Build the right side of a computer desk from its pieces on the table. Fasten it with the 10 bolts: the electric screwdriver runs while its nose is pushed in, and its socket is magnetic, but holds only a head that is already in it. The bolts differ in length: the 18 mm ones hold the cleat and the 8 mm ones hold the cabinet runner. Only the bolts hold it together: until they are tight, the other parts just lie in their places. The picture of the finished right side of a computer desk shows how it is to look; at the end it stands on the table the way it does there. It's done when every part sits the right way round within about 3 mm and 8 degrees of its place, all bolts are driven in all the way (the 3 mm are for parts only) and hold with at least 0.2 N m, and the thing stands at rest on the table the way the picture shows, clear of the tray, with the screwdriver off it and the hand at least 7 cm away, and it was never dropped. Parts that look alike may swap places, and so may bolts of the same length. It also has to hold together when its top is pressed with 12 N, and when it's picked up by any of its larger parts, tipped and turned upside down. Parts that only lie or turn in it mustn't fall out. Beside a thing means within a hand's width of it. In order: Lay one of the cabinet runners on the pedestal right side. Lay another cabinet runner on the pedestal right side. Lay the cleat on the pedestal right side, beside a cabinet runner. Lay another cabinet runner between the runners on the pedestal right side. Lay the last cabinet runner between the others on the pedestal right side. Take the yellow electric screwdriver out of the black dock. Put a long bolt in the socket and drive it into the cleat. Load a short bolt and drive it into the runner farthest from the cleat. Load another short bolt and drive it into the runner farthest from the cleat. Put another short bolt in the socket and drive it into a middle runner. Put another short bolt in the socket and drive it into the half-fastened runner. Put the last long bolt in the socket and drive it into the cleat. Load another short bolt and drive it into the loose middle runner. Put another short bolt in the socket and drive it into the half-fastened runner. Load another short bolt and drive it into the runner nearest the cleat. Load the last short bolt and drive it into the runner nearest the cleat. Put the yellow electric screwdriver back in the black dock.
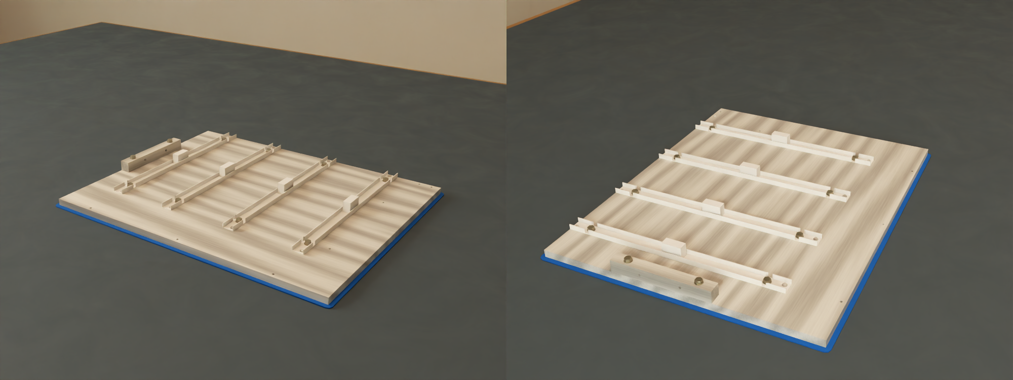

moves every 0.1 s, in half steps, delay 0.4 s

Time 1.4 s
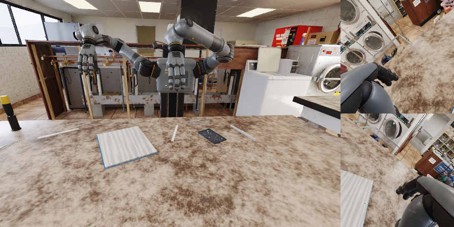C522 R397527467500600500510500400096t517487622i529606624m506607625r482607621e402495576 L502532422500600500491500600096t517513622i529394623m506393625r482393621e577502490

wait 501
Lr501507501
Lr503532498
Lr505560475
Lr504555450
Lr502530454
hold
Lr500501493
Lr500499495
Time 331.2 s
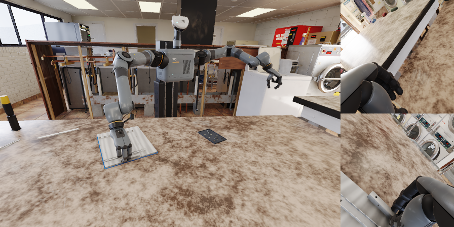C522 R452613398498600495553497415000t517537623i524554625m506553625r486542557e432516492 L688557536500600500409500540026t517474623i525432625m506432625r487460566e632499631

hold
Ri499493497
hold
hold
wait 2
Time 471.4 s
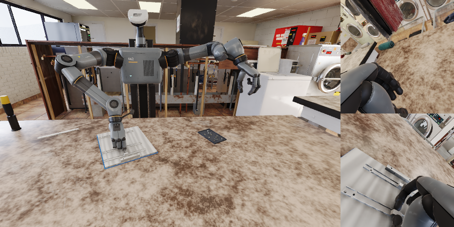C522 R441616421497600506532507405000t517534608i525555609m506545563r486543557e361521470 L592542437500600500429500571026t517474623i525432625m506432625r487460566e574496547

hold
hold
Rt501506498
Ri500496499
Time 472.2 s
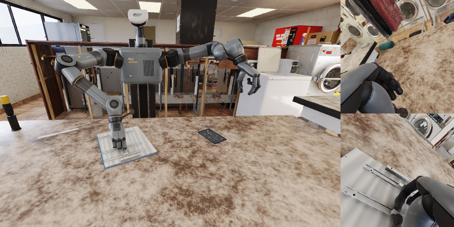C522 R441616421497600506532507405000t517535607i524553608m506545563r486543557e361521470 L592542438500600500429500571026t517474623i525432625m506432625r487460566e574496547

hold
hold
hold
hold
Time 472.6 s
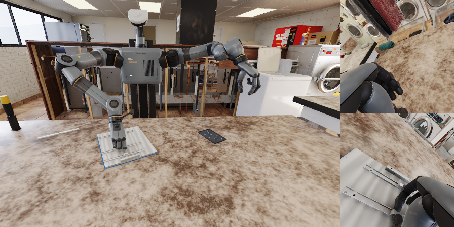C522 R441616421497600506532507405000t517535608i524553608m506545563r486543557e361521470 L592542438500600500429500571026t517474623i525432625m506432625r487460566e574496547

hold
hold
hold
hold
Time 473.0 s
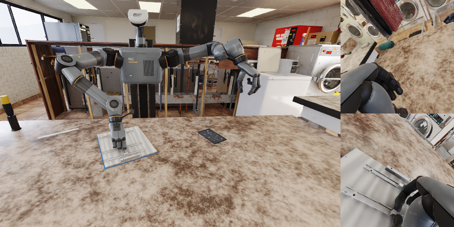C522 R441616421497600506532507405000t517535608i524553608m506545563r486543557e361521470 L592542438500600500429500571026t517474623i525432625m506432625r487460566e574496547

hold
hold
hold
hold
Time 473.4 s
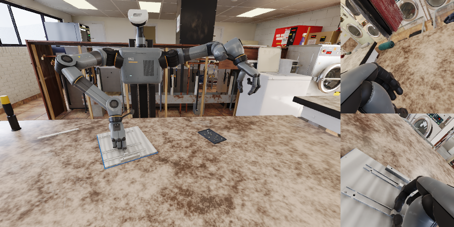C522 R441616421497600506532507405000t517535608i524553608m506545563r486543557e361521470 L592542438500600500429500571026t517474623i525432625m506432625r487460566e574496547

hold
hold
hold
hold
hold
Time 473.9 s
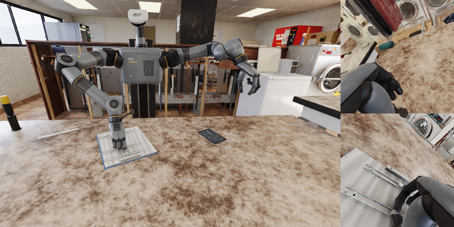C522 R441616421497600506532507405000t517535608i524553608m506545563r486543557e361521470 L592542438500600500429500571026t517474623i525432625m506432625r487460566e574496547

hold
hold
hold
hold
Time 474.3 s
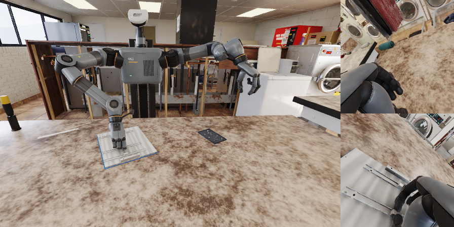C522 R441616421497600506532507405000t517535608i524553608m506545563r486543557e361521470 L592542438500600500429500571026t517474623i525432625m506432625r487460566e574496547

hold
hold
hold
hold
hold
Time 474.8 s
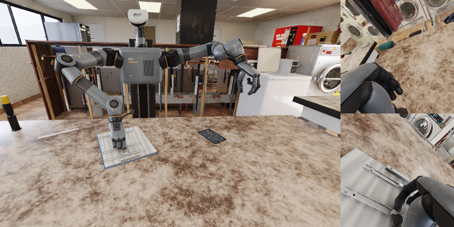C522 R441616421497600506532507405000t517535608i524553608m506545563r486543557e361521470 L592542438500600500429500571026t517474623i525432625m506432625r487460566e574496547

hold
hold
hold
hold
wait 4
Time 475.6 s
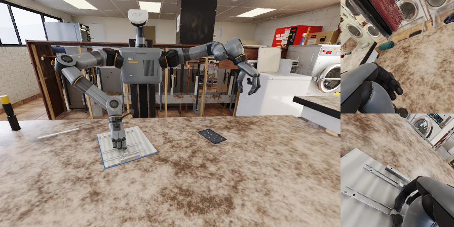C522 R441616421497600506532507405000t517535608i524553608m506545563r486543557e361521470 L592542438500600500429500571026t517474623i525432625m506432625r487460566e574496547

hold
hold
hold
hold
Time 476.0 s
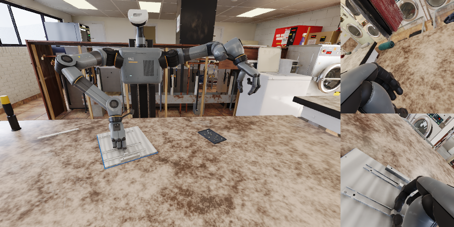C522 R441616421497600506532507405000t517535608i524553608m506545563r486543557e361521470 L592542438500600500429500571026t517474623i525432625m506432625r487460566e574496547

hold
hold
hold
hold
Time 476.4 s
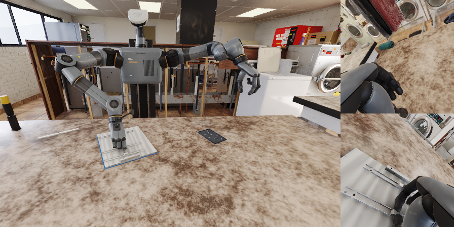C522 R441616421497600506532507405000t517535608i524553608m506545563r486543557e361521470 L592542438500600500429500571026t517474623i525432625m506432625r487460566e574496547

hold
hold
hold
hold
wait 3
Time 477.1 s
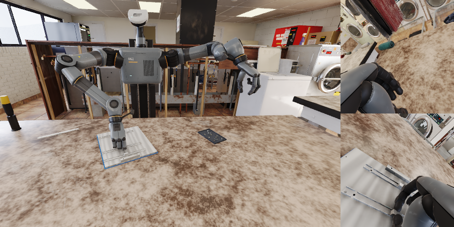C522 R441616421497600506532507405000t517535608i524553608m506545563r486543557e361521470 L592542438500600500429500571026t517474623i525432625m506432625r487460566e574496547

R497506501
hold
hold
hold
hold
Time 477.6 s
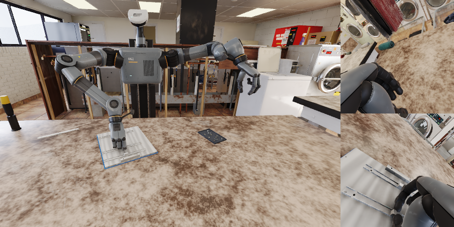C522 R441616421497600506532507405000t517535608i524553608m506545563r486543557e361521470 L592542438500600500429500571026t517474623i525432625m506432625r487460566e574496547

hold
hold
hold
hold
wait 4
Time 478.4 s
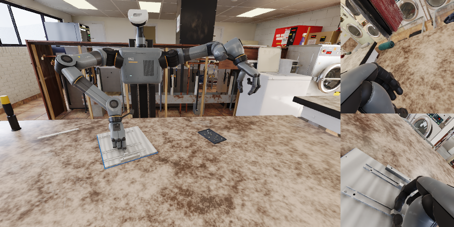C522 R441616421497600506532507405000t517535608i524553608m506545563r486543557e361522470 L592542438500600500429500571026t517474623i525432625m506432625r487460566e574496547

hold
hold
hold
hold
hold
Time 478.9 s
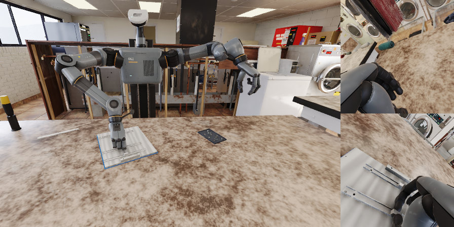C522 R441616421497600506532507405000t517535608i524553608m506545563r486543557e361521470 L592542438500600500429500571026t517474623i525432625m506432625r487460566e574496547

hold
hold
hold
hold
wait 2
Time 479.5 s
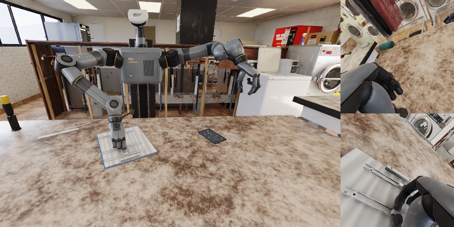C522 R441616421497600506532507405000t517535608i524553608m506545563r486543557e361521470 L592542438500600500429500571026t517474623i525432625m506432625r487460566e574496547

hold
hold
hold
hold
hold
